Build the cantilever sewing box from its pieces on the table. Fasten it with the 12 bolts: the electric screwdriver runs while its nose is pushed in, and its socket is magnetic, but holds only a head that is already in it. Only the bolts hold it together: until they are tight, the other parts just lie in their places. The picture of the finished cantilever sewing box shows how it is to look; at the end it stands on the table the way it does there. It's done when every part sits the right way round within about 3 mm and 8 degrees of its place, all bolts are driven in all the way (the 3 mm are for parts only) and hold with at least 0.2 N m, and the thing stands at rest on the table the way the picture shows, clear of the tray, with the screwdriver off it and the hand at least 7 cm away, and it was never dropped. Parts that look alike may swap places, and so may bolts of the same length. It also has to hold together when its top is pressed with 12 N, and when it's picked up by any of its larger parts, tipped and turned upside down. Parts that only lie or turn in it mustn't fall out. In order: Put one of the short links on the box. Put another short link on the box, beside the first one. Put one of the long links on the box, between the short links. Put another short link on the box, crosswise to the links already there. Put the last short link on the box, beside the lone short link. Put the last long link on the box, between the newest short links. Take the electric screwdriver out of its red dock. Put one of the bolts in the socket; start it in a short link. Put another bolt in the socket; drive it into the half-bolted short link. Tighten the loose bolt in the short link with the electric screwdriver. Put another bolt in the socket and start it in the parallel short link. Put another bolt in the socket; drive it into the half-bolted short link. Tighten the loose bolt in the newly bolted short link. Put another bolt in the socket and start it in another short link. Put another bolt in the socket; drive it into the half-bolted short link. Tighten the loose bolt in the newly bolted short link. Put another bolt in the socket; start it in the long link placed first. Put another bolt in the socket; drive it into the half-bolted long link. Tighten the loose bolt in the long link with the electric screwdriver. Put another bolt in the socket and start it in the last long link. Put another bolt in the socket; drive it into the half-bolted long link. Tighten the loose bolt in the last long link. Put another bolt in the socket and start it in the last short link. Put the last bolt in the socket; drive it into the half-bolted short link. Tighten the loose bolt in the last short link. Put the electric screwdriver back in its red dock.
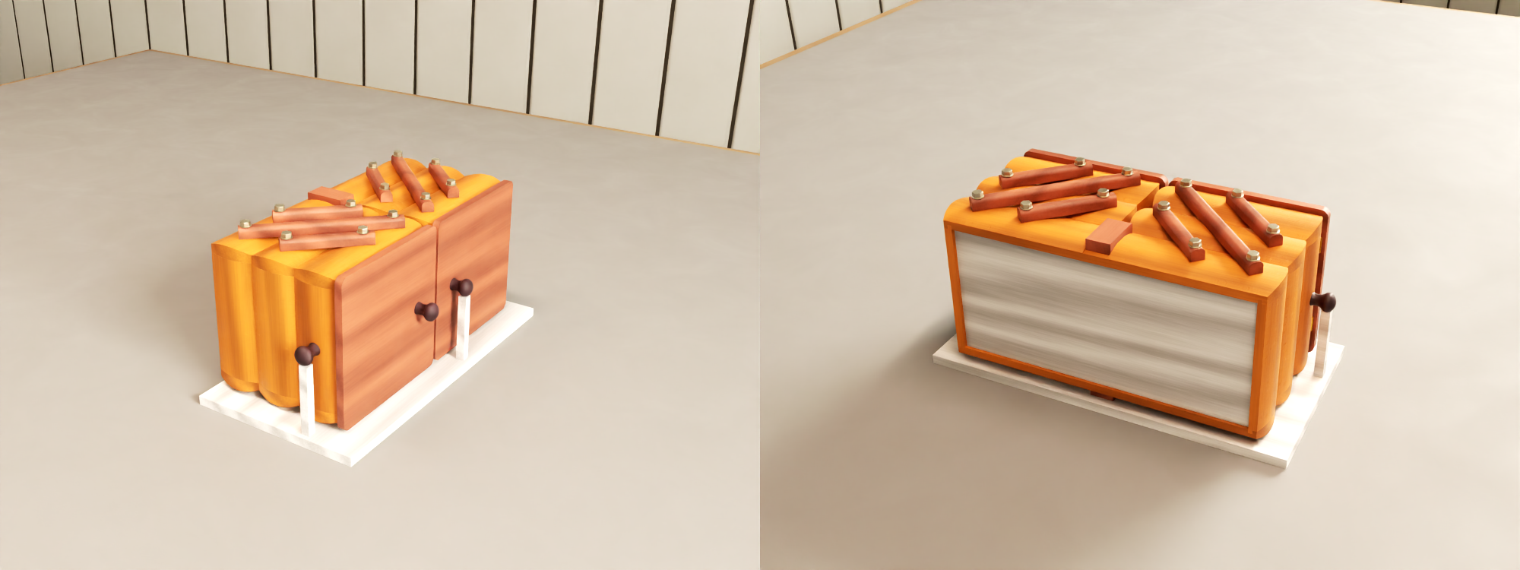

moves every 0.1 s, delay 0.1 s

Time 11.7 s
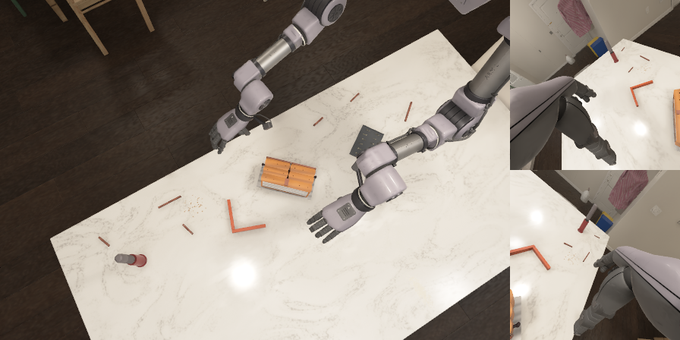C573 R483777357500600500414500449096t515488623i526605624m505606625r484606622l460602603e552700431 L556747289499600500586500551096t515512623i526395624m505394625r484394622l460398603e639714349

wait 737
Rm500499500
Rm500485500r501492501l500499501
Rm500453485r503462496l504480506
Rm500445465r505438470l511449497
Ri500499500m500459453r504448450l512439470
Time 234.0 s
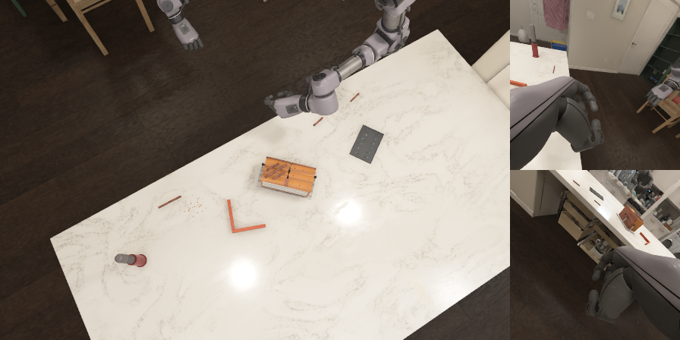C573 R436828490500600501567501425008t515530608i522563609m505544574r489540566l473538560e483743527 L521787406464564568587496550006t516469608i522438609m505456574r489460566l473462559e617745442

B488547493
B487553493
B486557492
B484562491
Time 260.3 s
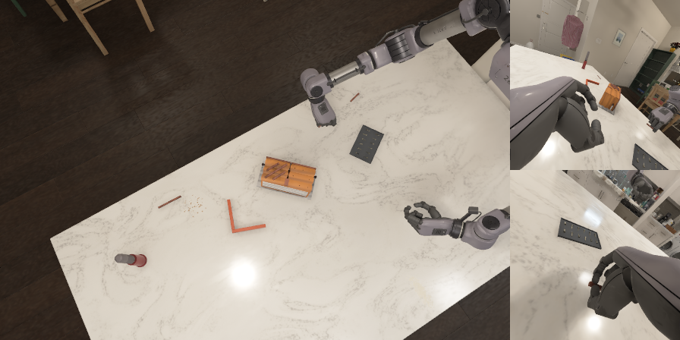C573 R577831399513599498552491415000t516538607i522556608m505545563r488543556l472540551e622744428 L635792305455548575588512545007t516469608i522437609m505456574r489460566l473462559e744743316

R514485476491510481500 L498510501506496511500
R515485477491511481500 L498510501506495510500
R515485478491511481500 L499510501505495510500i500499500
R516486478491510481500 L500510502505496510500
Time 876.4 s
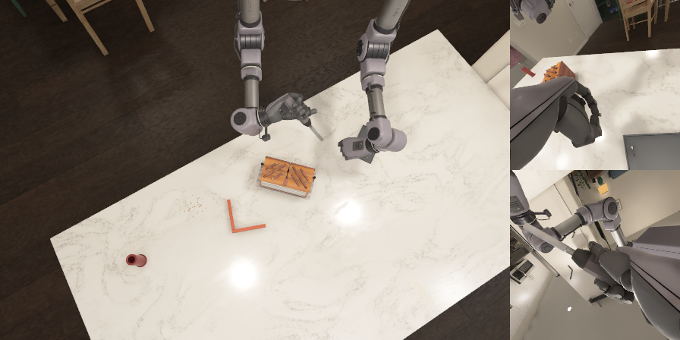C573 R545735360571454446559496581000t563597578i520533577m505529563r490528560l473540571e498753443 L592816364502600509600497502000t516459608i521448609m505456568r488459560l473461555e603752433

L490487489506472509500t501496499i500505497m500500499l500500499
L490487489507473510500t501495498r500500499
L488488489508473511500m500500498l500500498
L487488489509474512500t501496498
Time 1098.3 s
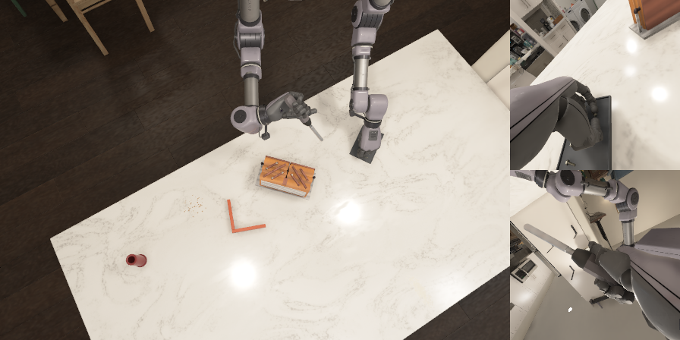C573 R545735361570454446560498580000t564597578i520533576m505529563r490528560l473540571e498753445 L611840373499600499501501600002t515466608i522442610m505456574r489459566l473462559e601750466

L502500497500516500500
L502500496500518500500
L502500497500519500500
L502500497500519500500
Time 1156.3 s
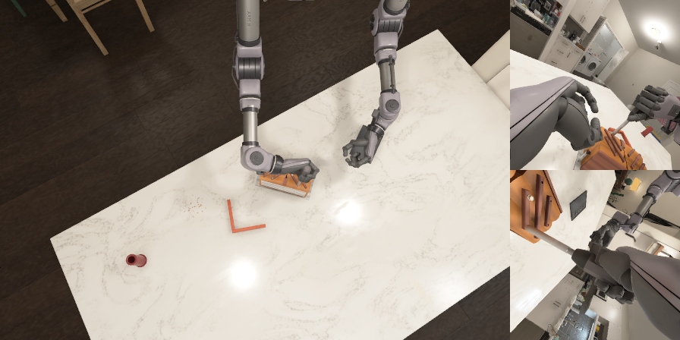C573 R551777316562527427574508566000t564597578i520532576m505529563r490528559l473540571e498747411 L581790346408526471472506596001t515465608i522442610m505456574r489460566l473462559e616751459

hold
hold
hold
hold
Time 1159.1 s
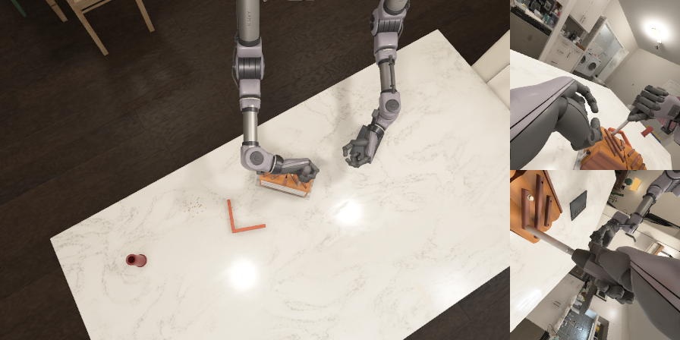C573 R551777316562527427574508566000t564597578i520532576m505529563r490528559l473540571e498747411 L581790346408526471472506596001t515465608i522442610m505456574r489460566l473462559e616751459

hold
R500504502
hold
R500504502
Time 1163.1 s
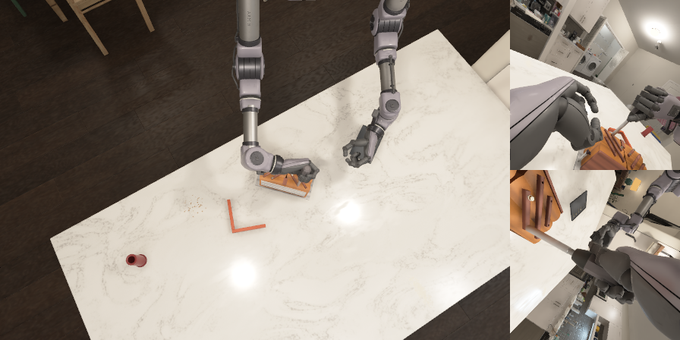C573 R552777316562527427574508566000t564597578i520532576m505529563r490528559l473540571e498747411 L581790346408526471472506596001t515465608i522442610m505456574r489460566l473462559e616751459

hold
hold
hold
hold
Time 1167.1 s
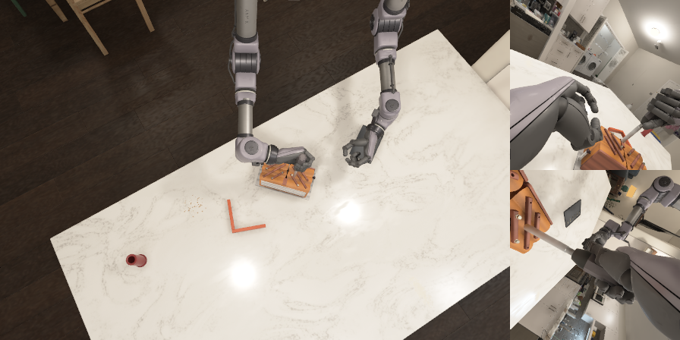C573 R548772325566526429572508569000t564597578i520532576m505529563r490528559l473540571e494749419 L581790346408526471472506596001t515465608i522442610m505456574r489460566l473462559e616751459

hold
hold
hold
R500500500
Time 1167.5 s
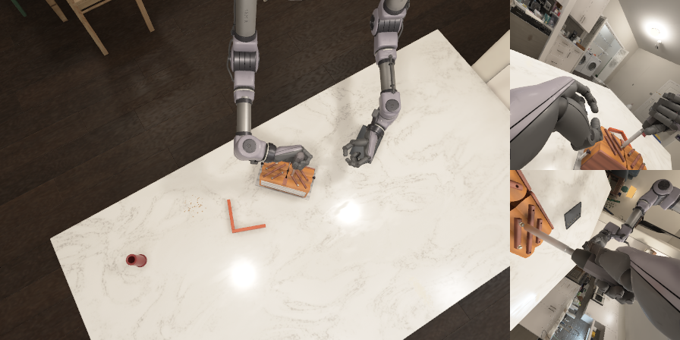C573 R547774327566526429571508569000t564597578i520532576m505529563r490528559l473540571e493750420 L581790346408526471472506596001t515465608i522442610m505456574r489460566l473462559e616751459

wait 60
R499502500
R497505499
R497506499
R499504499
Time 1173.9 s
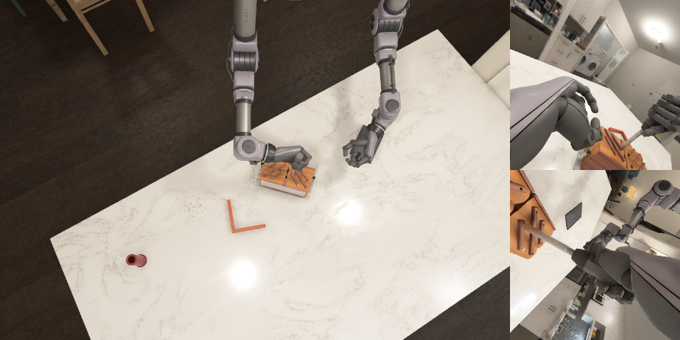C573 R546775327566526429571508569000t564597578i520532576m505529563r490528559l473540571e493750420 L581790346408526471472506596001t515465608i522442610m505456574r489460566l473462559e616751459

hold
R501503500
hold
R500503501
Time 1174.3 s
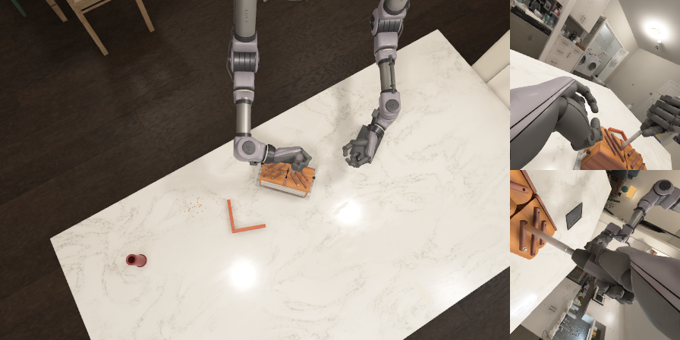C573 R546776326566526429572508569000t564597578i520532576m505529563r490528559l473540571e493750420 L581790346408526471472506596001t515465608i522442610m505456574r489460566l473462559e616751459

hold
R500503501
hold
R500503501
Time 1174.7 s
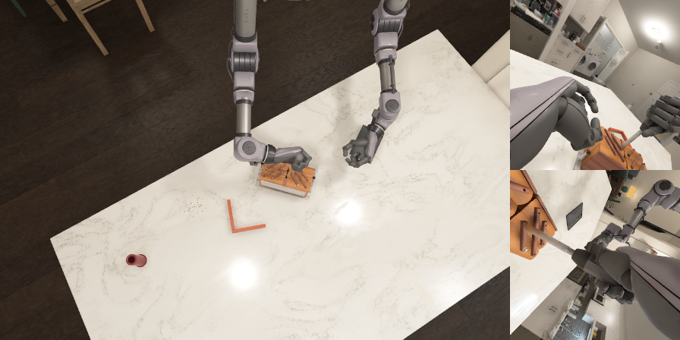C573 R546776326566527429572508569000t564597578i520532576m505529563r490528559l473540571e493750420 L581790346408526471472506596001t515465608i522442610m505456574r489460566l473462559e616751459

R500503501
R500504501
hold
hold
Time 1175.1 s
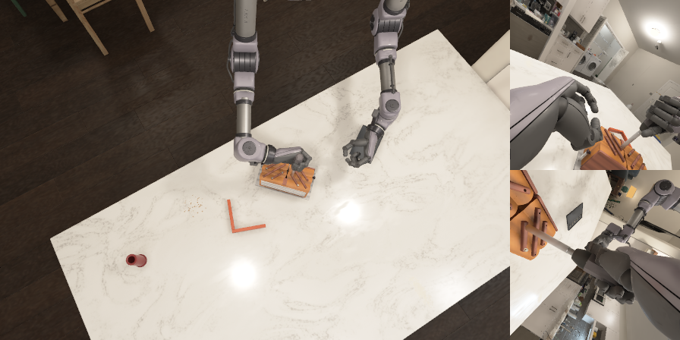C573 R546776326566527429571508569000t564597578i520532576m505529563r490528559l473540571e493750419 L581790346408526471472506596001t515465608i522442610m505456574r489460566l473462559e616751459

hold
hold
hold
R499504501
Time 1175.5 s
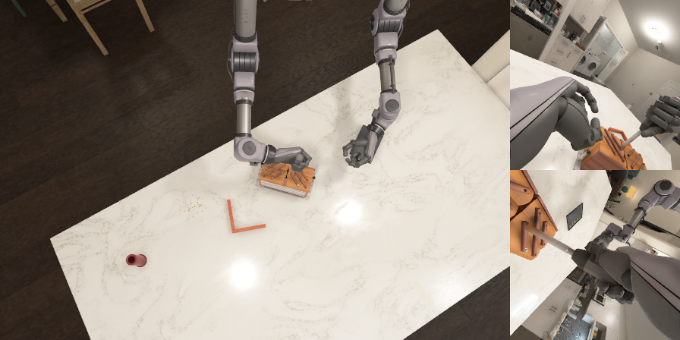C573 R546776326565527429571508569000t564597578i520532576m505529563r490528559l473540571e493750419 L581790346408526471472506596001t515465608i522442610m505456574r489460566l473462559e616751459

hold
hold
R500503502
hold
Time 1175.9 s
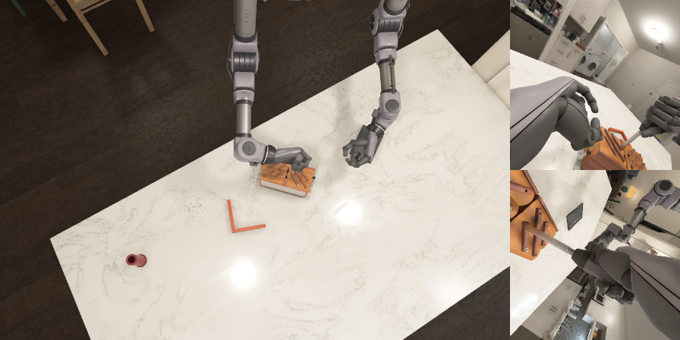C573 R546777326566527429572508569000t564597578i520532576m505529563r490528559l473540571e493750419 L581790346408526471472506596001t515465608i522442610m505456574r489460566l473462559e616751459

R500504502
hold
hold
R499504501
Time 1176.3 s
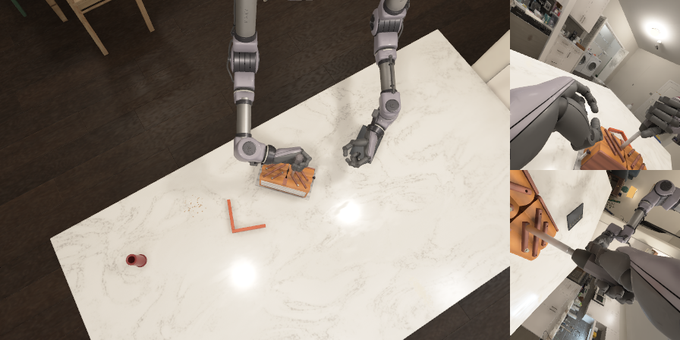C573 R546777326566527429571508569000t564597578i520532576m505529563r490528559l473540571e493750420 L581790346408526471472506596001t515465608i522442610m505456574r489460566l473462559e616751459

hold
hold
hold
hold
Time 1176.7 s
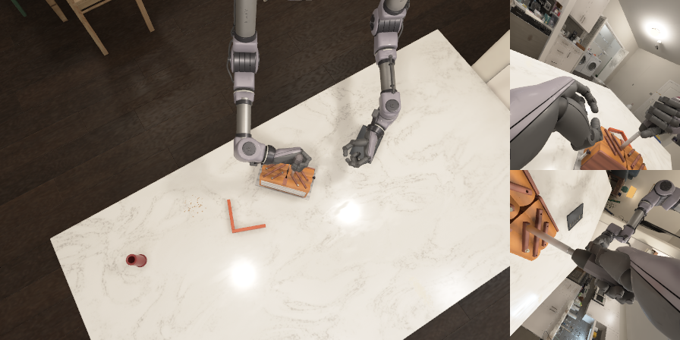C573 R546777326566527429571508569000t564597578i520532576m505529563r490528559l473540571e493750419 L581790346408526471472506596001t515465608i522442610m505456574r489460566l473462559e616751459

hold
Ri500500494
hold
hold
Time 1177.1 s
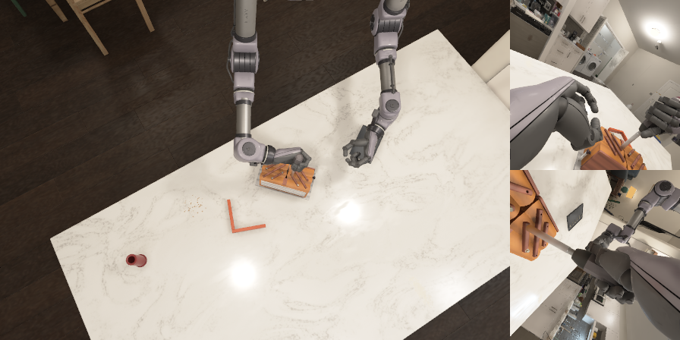C573 R546777326566527430571508570000t564597578i520533576m505529563r490528559l473540571e493750419 L581790346408526471472506596001t515465608i522442610m505456574r489460566l473462559e616751459

hold
hold
hold
hold
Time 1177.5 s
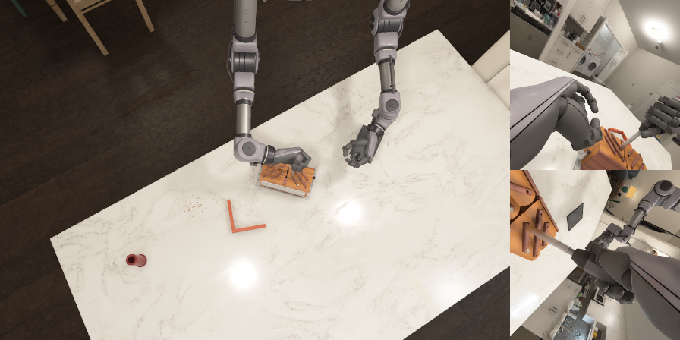C573 R546777326566527429571508569000t564597578i520532576m505529563r490528559l473540571e493750419 L581790346408526471472506596001t515465608i522442610m505456574r489460566l473462559e616751459

hold
hold
hold
hold
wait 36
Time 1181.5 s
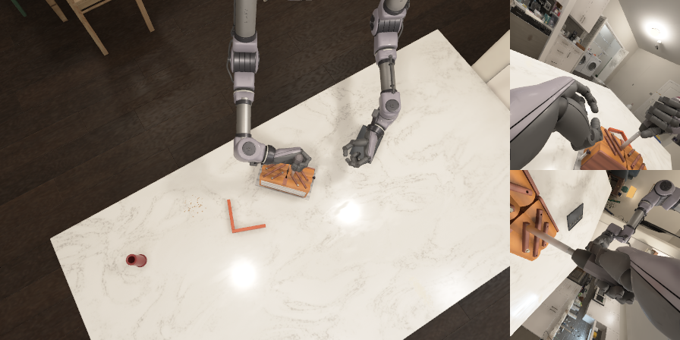C573 R546777326565527429571508569000t564597578i520532576m505529563r490528559l473540571e493750419 L581790346408526471472506596001t515465608i522442610m505456574r489460566l473462559e616751459

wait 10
R500503501499499500500
R501503502499497500500
R501498502499496500500
R500487502
R500481502
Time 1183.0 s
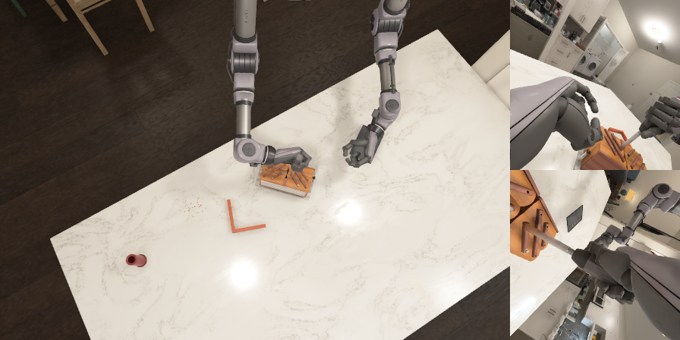C573 R547776327568527432569509572000t564597578i520532576m505529563r490528559l473540571e493749418 L581790346408526471472506596001t515465608i522442610m505456574r489460566l473462559e616752459

R500485500500499500500
R500495499
hold
hold
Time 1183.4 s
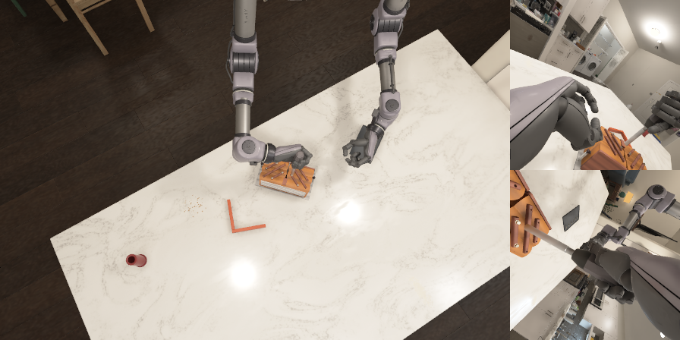C573 R547771327569527432568509573000t564597578i520532576m505529563r490528559l473540571e493749418 L581790346408526471472506596001t515465608i522442610m505456574r489460566l473462559e616751459

R500499500500500500500
R500499500
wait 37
R500499501500500500500 L501500500499501500500
R500497502500500499500 L502501501497503499500
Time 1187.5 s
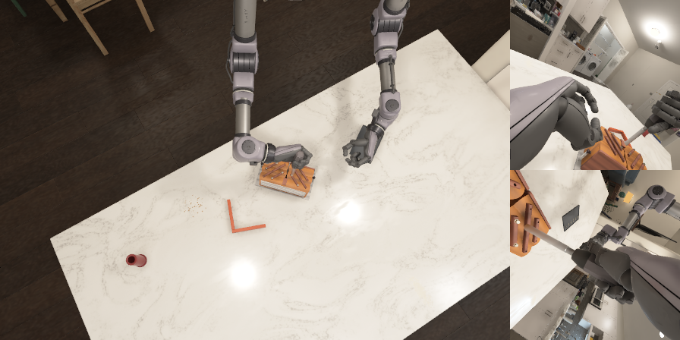C573 R547771327569526432568509572000t564597578i520532576m505529563r490528559l473540571e493749419 L581790346408525472472506596001t515465608i522442610m505456574r489460566l473462559e617751459

R500495505499500498500 L505501502494508497500
R499492508498499496500 L508501502491513495500
R499489511497498494500 L511502502488518494500
R499486513496498493500 L512503502485521493500
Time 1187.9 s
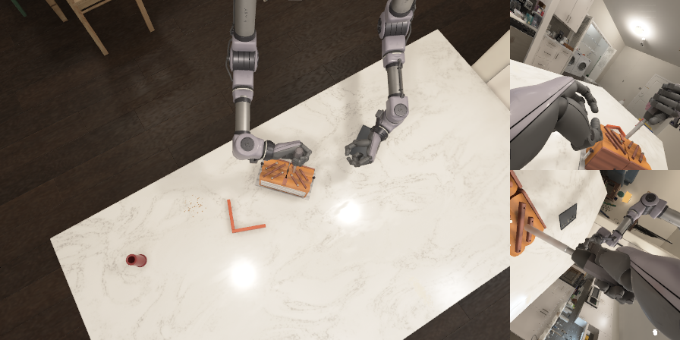C573 R546769330570521432568507573000t564597578i520532576m505529563r490528559l473540571e493750421 L583790347406528481486517598001t515465608i522442610m505456574r489460566l473462559e623751456

R500485513495498493500 L512503502484523493500
R499484513495498493500 L511506503484524492500
R499485512496499493500 L511507503484523492500
R499485513496499492500 L511508503484524492500
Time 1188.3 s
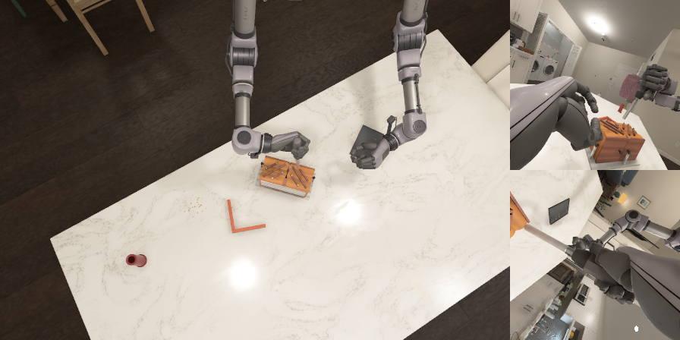C573 R546761336574508433567505574000t564597578i520532576m505529563r490528559l473540571e492751427 L588793350408538507524541588001t515465608i522442610m505456574r489460566l473462559e633749437

R500486514495498492500 L511508504484524492500
R500486514495498492500 L511508504484524492500
R500486514495498492500 L511510504484524492500
R500487514495498493500 L510511504484524491500
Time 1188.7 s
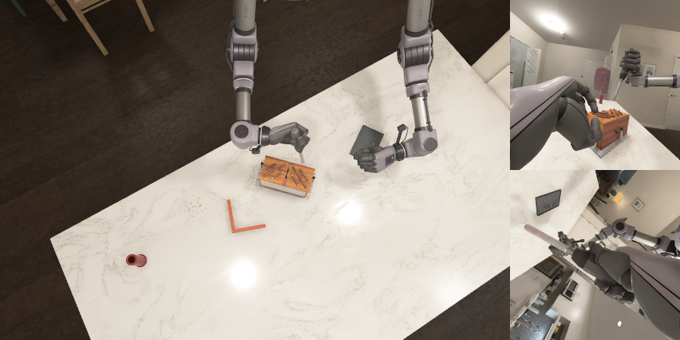C573 R546755342575494434566503575000t564597578i520532576m505529563r490528559l473540571e493752432 L593798353418552525554555564001t515465608i522442610m505456574r489460566l473462559e634745420

R500486513495498493500 L509512504485524491500
R499486513496498492500 L509512504485524491500
R499485513495498492500 L509513505484525491500
R499485514495498492500 L509514505484525491500
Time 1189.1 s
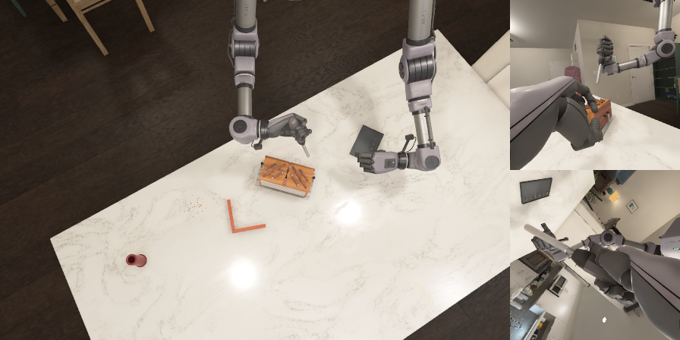C573 R546748348576481437564501577000t564597578i520532576m505529563r490528559l473540571e494753437 L598803355436568536577558528001t515465608i522442610m505456574r489460566l473462559e630739403

R498485514495498493500 L509515505484524491500
R498485514496498493500 L509515505483524491500
R499486513495499492500 L509515506484524491500
R500487514495499492500 L509515507484525491500
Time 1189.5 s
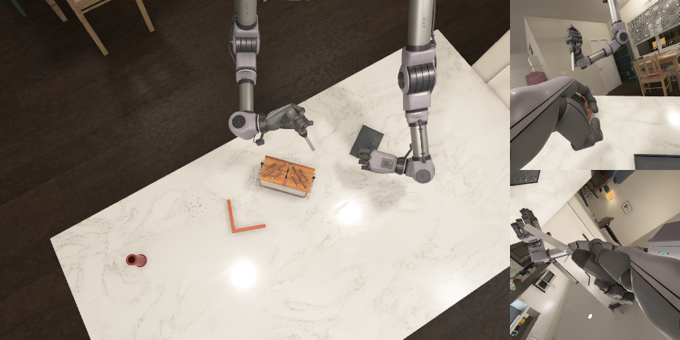C573 R546742354574469441562500578000t564597578i520532576m505529563r490528559l473540571e495753441 L603810358456582536585551488001t515465608i522442610m505456574r489460566l473462559e625732391

R500487513495498493500 L509516506484524491500
R499487512496498493500 L509518508484524490500
R498489510497498494500 L508518509484524490500
R499492508497499495500 L508519509483524491500
